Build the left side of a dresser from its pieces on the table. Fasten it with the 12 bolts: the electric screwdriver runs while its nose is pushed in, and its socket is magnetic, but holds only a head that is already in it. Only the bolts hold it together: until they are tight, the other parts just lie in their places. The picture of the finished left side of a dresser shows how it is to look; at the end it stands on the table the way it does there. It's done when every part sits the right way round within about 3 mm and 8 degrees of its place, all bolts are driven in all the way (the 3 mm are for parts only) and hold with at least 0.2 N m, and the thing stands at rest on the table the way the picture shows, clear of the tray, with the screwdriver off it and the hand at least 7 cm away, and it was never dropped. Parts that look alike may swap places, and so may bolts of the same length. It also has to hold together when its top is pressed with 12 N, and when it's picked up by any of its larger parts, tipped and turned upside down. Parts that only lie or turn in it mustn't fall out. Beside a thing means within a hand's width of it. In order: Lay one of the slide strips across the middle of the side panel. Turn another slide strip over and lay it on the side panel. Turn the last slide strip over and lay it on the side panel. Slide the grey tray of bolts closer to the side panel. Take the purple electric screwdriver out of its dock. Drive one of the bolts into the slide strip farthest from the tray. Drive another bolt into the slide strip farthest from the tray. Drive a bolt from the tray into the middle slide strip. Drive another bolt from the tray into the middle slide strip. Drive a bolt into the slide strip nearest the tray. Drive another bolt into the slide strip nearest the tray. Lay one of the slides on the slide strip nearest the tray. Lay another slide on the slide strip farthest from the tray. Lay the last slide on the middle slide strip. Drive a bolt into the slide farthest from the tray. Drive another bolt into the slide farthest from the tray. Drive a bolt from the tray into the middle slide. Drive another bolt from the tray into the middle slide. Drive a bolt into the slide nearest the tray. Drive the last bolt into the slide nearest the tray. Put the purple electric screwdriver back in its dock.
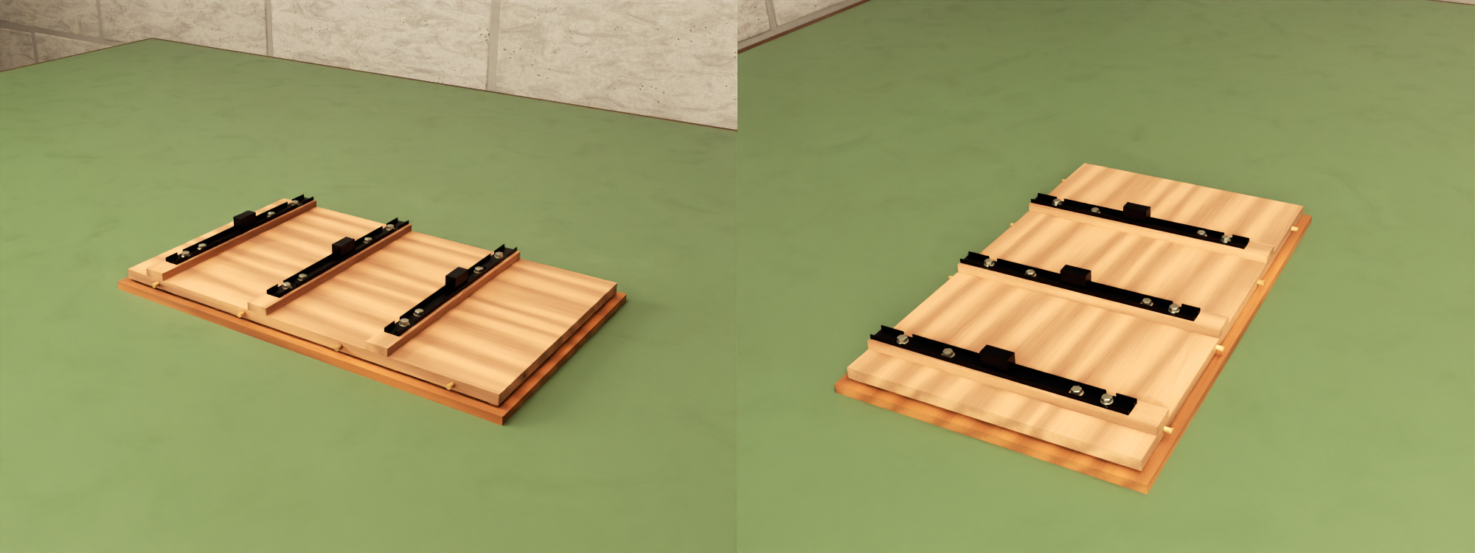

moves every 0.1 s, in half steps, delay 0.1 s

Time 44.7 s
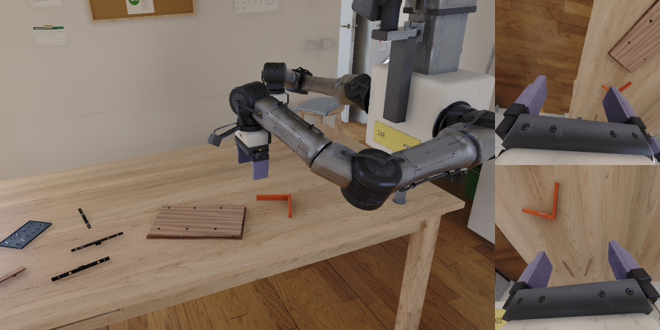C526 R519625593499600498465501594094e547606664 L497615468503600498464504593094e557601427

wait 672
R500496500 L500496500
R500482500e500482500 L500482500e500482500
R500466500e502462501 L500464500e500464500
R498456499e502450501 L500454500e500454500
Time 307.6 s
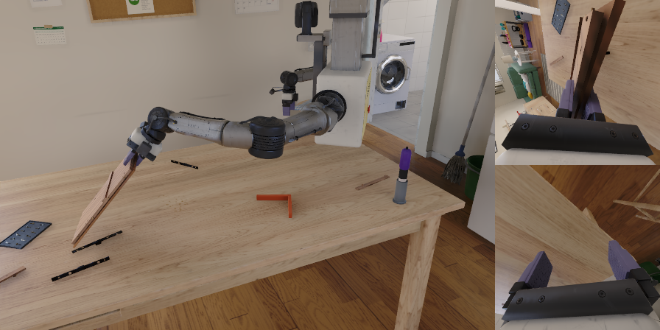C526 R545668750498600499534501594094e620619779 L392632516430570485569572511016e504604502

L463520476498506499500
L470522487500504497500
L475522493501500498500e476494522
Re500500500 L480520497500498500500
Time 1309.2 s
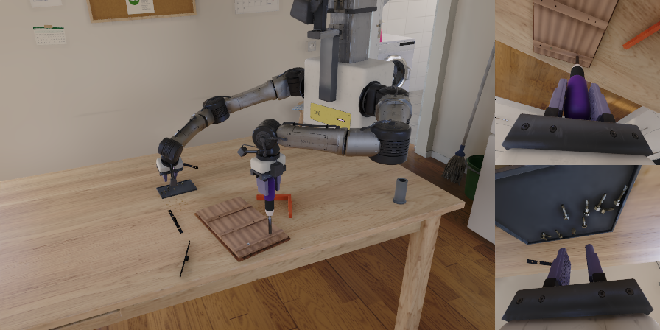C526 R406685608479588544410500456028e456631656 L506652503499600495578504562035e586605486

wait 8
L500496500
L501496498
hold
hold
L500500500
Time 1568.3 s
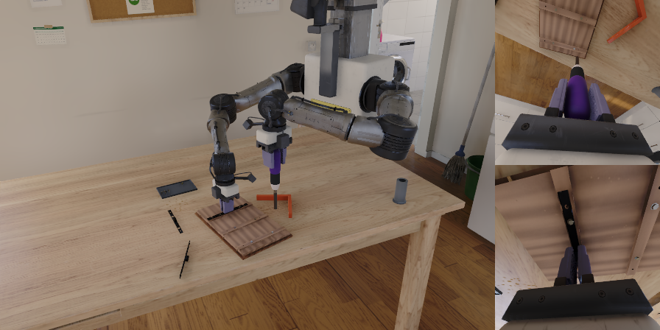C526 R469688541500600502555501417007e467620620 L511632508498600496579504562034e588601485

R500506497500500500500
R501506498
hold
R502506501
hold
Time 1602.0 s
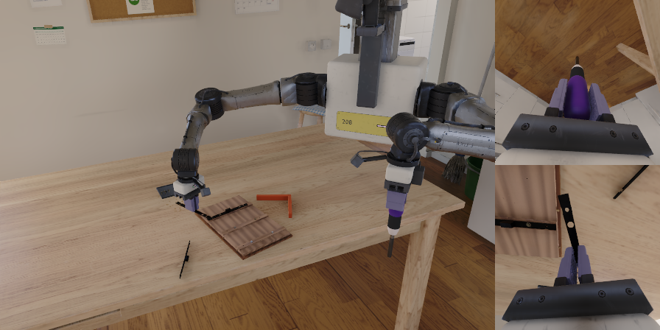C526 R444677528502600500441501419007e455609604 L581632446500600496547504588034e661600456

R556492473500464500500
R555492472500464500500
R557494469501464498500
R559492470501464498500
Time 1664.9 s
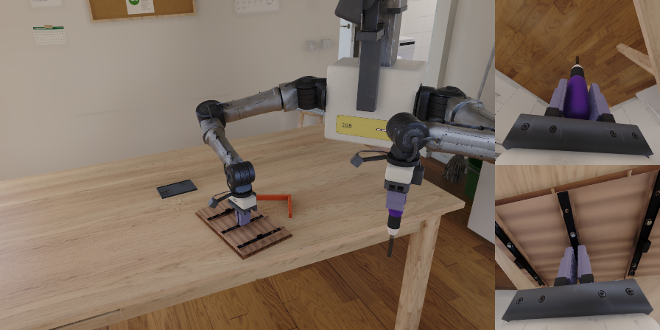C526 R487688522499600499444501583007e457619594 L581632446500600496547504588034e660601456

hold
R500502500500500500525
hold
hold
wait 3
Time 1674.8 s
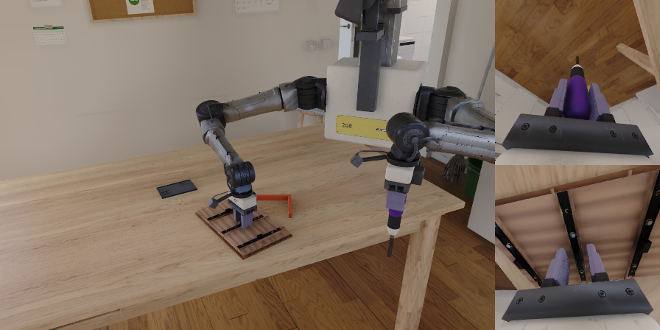C526 R487688522499600499444501583032e457618595 L581632446500600496547504588034e660601456

R498462499
R498446499
R499432502
R499424502
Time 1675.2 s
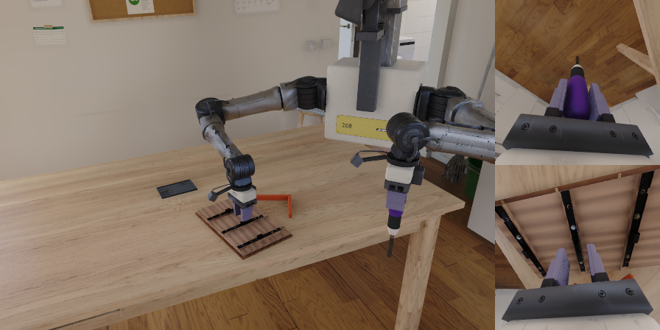C526 R487679522499600498444501583032e456614596 L581632446500600496547504588034e660601456

R500424500
R501436498e498470503
R501456498
R501476498
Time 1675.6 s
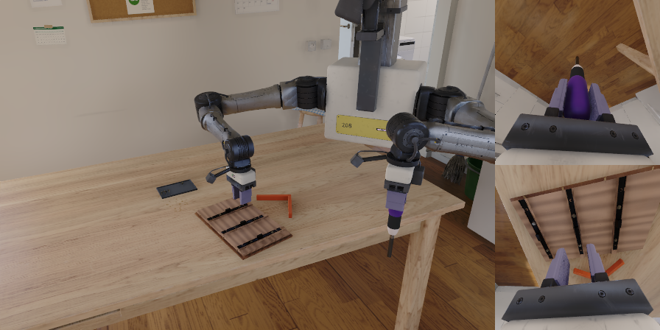C526 R487664523499600498444501583032e456608597 L581631446500600496547504588034e661600456

hold
hold
hold
hold
hold
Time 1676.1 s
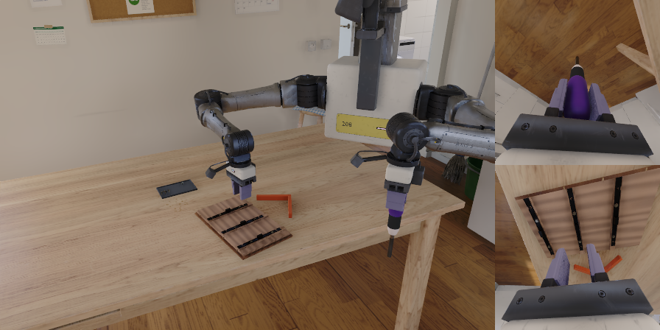C526 R487662522499600499444501583032e456608597 L581632446500600496547504588034e661600456

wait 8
B498498496
B493492485
B486483469
B479474454
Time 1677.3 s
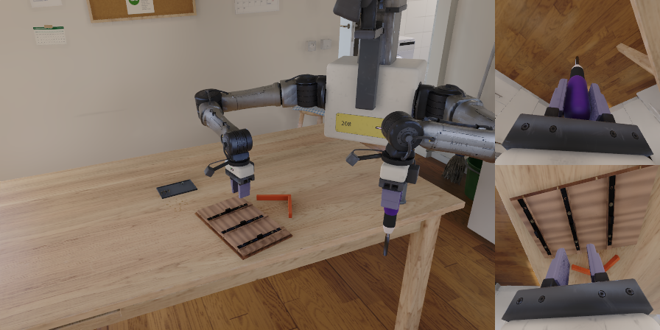C526 R483662531500600498448501585032e455608608 L574631450500600496551504586034e653600458

R494500508 B474466442
B472459434
B472456430
B474455430
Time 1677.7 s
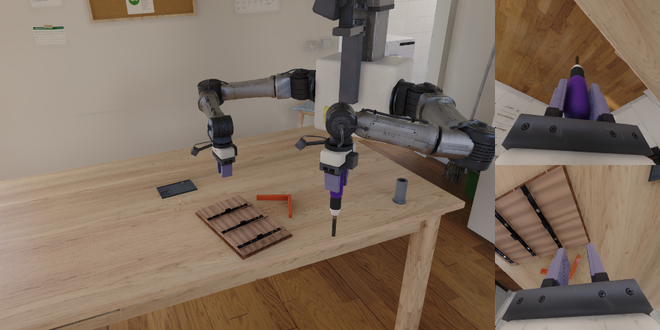C526 R466662575499600499465501594032e453608655 L540631478499600496566504575034e620600469

B479458436
B485463445
B490471457
B494482472
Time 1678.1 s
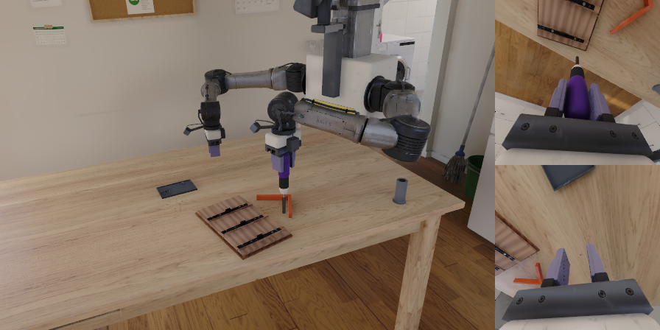C526 R455662614499600499481501598032e456608695 L512632506498600496578504563034e589600484

B497493489
hold
hold
hold
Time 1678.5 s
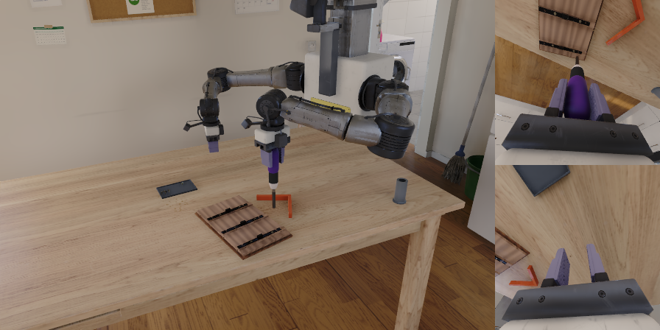C526 R455662617499600499483501599032e457608699 L510631509498600496579504561034e586600486

hold
hold
hold
hold
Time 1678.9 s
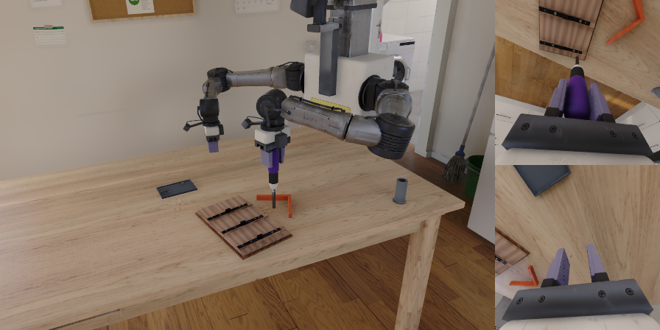C526 R455662618499600499483501599032e457608699 L510632509498600496579504561034e586600486

hold
hold
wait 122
R497500498
R489500494499500502496
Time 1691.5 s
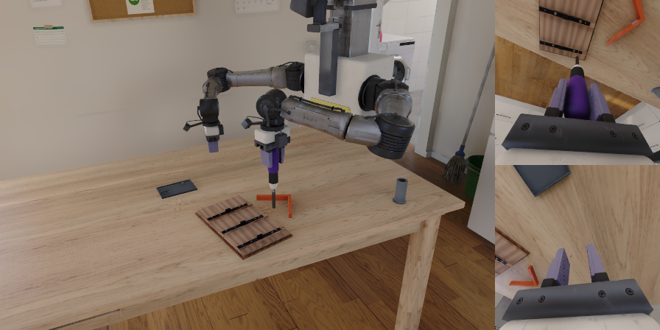C526 R455662618499600499483501599032e457608699 L510632509498600496579504561034e586600486

R475506486500502503500
R459514478499502504500
R445522467498504506500
R434528461499504507500
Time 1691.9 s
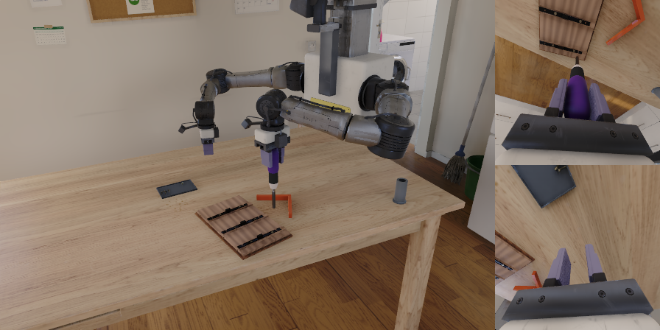C526 R447665613496600498485501599028e456610694 L510632509498600496579504561034e586600486

R428532456499504507500
R422532454498504509500
R422530454498504509500e490510441
R425532457498506509500
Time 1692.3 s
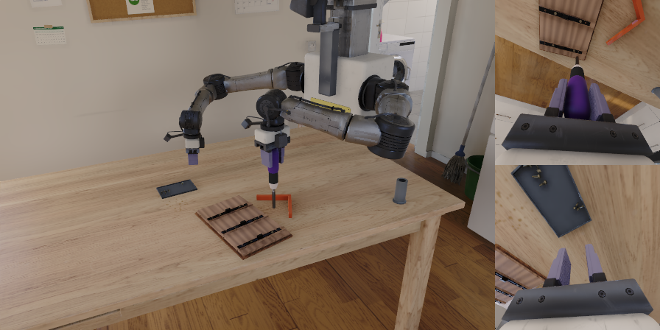C526 R431672604491600498488501599028e454613682 L510632509498600496579504561034e586601486

R425536457499506512500
R424540458500504510500
R424538458498504509500
R424532458498504509500e505514425
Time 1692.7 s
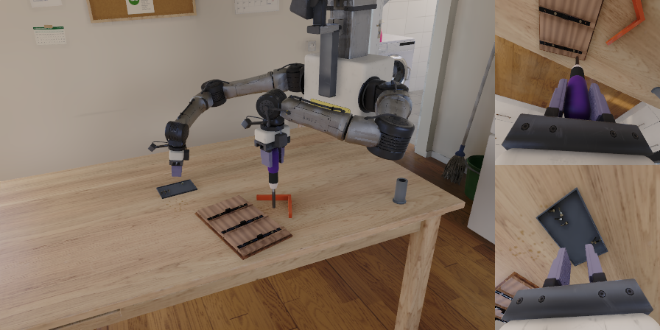C526 R414680595485599498492501600028e453618668 L510631509498600496579504561034e586601486

R428530462498504509500
R436526465498504509500
R451524475499504507500
R466518481
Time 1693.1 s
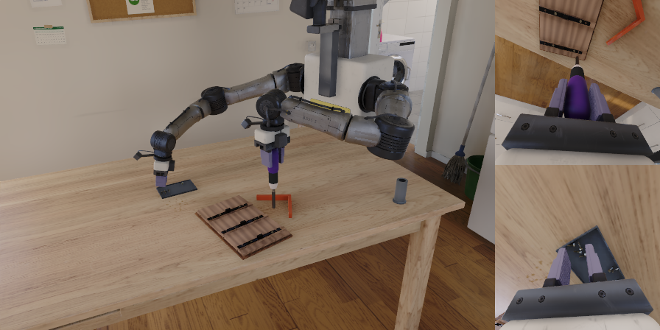C526 R401686588480598498495501600028e455621652 L510632509498600496579504561034e586601486

R480510490499500504500
hold
hold
R500500500
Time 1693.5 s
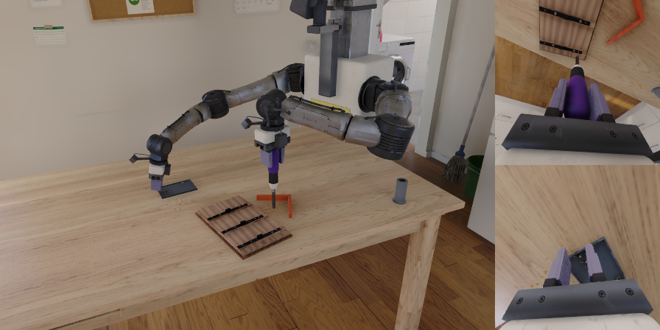C526 R399688587478598497495502600028e456622649 L510632509498600496579504561034e586601486

hold
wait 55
R498500499500500500483
hold
R498502499500498500500
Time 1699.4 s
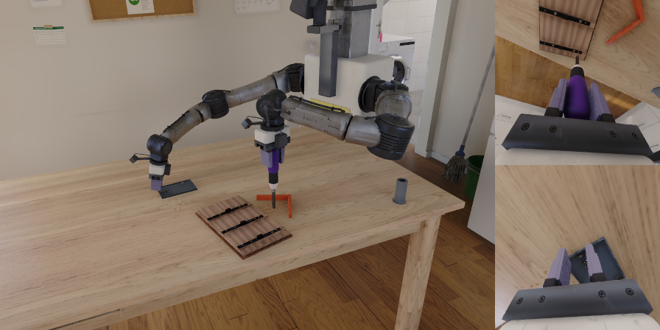C526 R398688586478598497495502600028e456622649 L510632509498600496579504561034e586601486

R500506500500496500500
R500508500500496500500
R498506499500496500500
R498506499500494500500
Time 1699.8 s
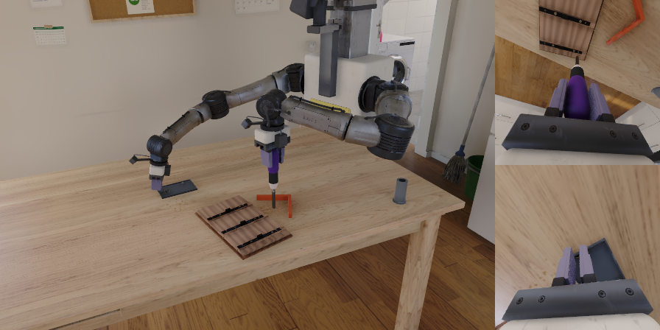C526 R398689586478598497493501600011e457623648 L510632509498600496579504561034e586601486

R499508502500494500500
R499508502500496500500
R499506502500496500500
R498504499
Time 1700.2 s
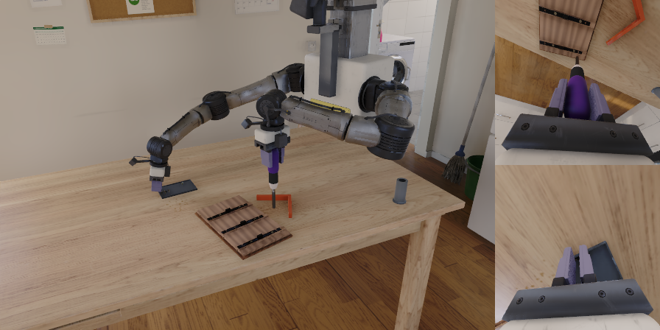C526 R398690587478598496489501599011e457624648 L510632509498600496579504561034e586601486

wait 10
R500500500
hold
hold
hold
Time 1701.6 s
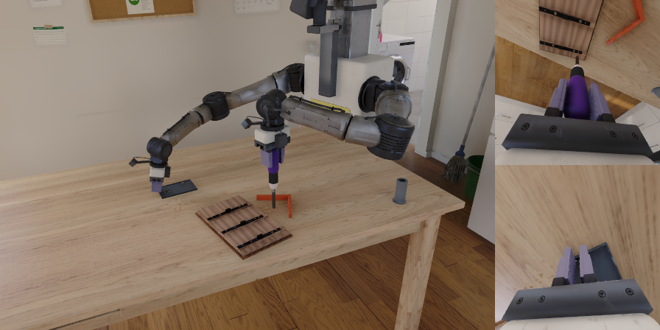C526 R398691587478598496488501599011e457624648 L510632509498600496579504561034e586601486

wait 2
R500502500
R500506500
R501508498
R501506498
R500506497
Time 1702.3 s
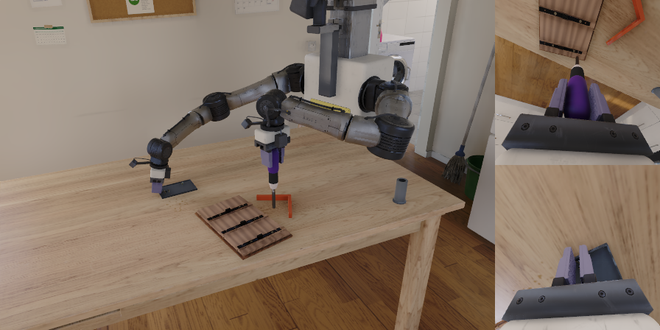C526 R398692587478598496488501599011e457625648 L510632509498600496579504561034e586601486

R498506499
R498506499
hold
R500504500
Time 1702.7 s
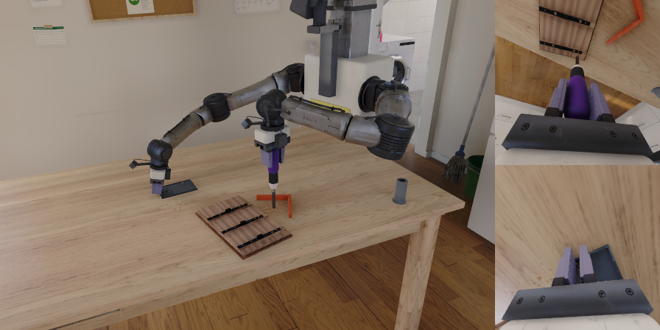C526 R398693586478598496488502599011e458625647 L510632509498600496579504561034e586601486

R500500500
hold
hold
hold
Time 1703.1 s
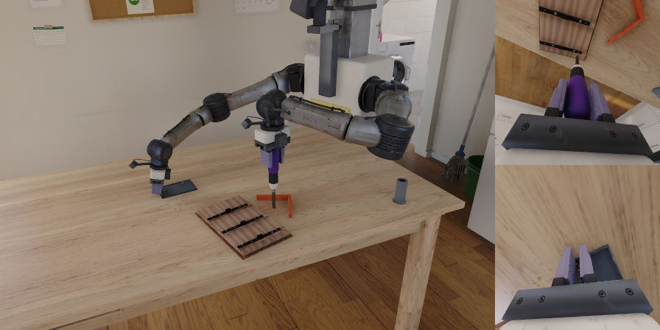C526 R398693586478598496488502599011e457625647 L510632509498600496579504561034e586601486

hold
hold
hold
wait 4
R501500498500500500497
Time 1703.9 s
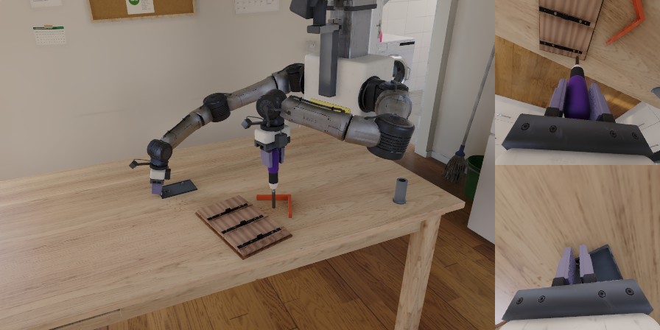C526 R398693586478598496488502599011e457625647 L510632509498600496579504561034e586601486

R501500498500500500507
hold
R500498500
R500498500500500500497
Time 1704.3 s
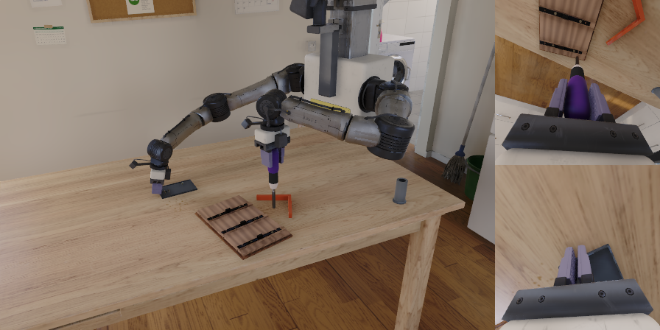C526 R398693586478598496488501599005e457625647 L510632509498600496579504561034e586601486

hold
R498500499500500500497
hold
hold
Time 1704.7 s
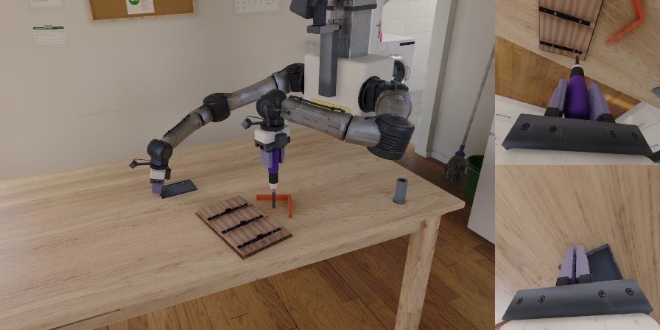C526 R398693586478598496488501599003e457625647 L510632509498600496579504561034e586601486

hold
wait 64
R501500498
hold
R502500497
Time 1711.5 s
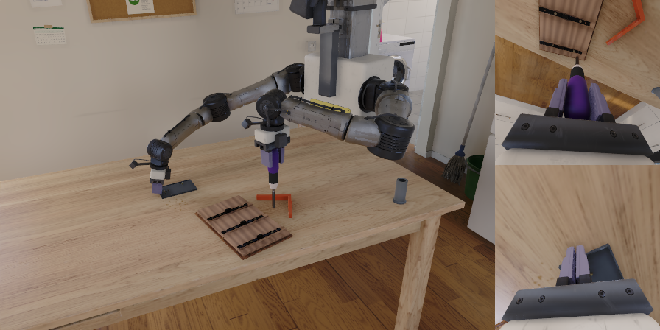C526 R398693586478598496488501599003e457625647 L510632509498600496579504561034e586601486

R505500494
R508500493
R509500492
R509500495
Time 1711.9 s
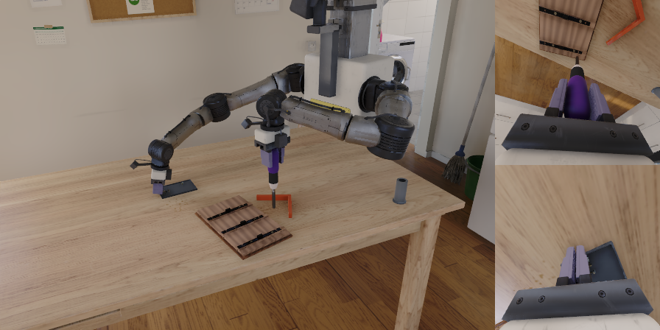C526 R400693585478598496488501599003e457625647 L510632509498600496579504561034e586601486

R511500496
R511500499
R511500499
R513500500
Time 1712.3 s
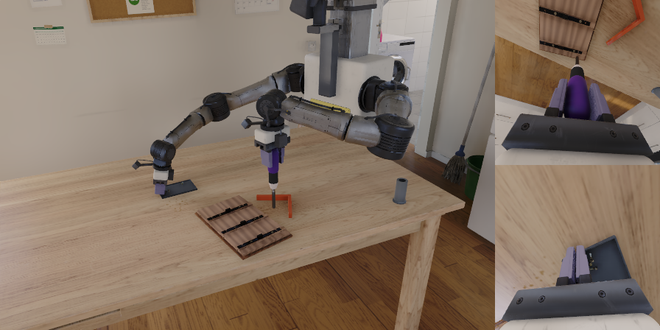C526 R402693584478598496488501599003e457625649 L510632509498600496579504561034e586601486

R513500503
R512500504
R511500506
R509500505
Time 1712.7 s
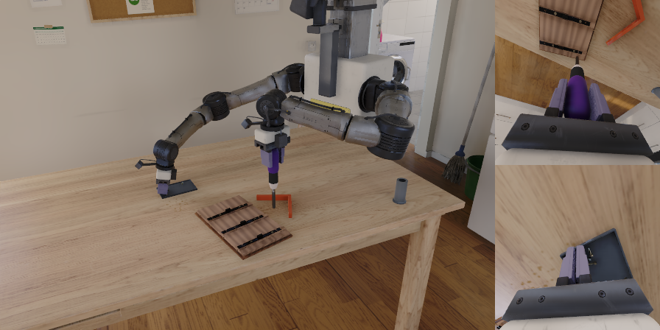C526 R405693585478598496488501599003e456625652 L510632509498600496579504561034e586601486

R506498505
R504498501
R501498498500500500509
hold
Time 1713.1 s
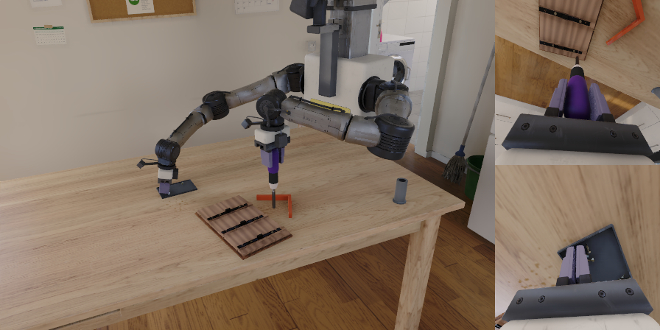C526 R406692586478598496488501599003e456625653 L510632509498600496579504561034e586601486

hold
hold
hold
hold
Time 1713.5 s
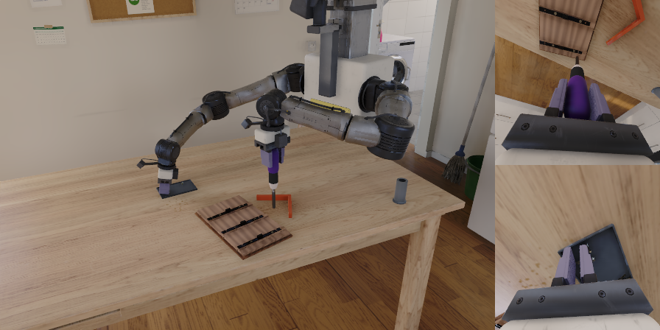C526 R406692585478598496488501599012e456625653 L510632509498600496579504561034e586601486

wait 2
R500498500
R500496500
R500488500500500500516
R501480498
R500472497
